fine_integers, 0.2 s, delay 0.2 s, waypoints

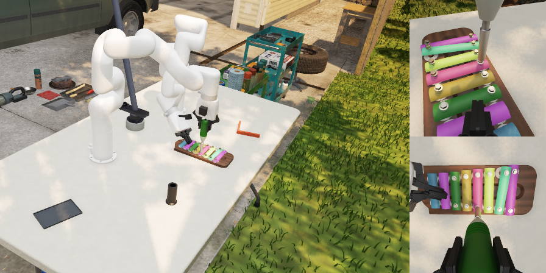R 435 -52 190, -3 8 -100, 100 4 -3, 36. L 331 -3 49, 78 -26 -56, -31 -95 1, 0. Camera 1058 -1475 1010, -35 80 -49, 88 46 12
43516,-5242,18975,-21273,-22047,-519,3590,33108,-292,4871,26212,-4099,13805,0

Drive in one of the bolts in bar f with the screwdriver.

43278,-4753,18773,-21283,-22086,-605,2562,33121,31,4437,26323,-4123,13745,72
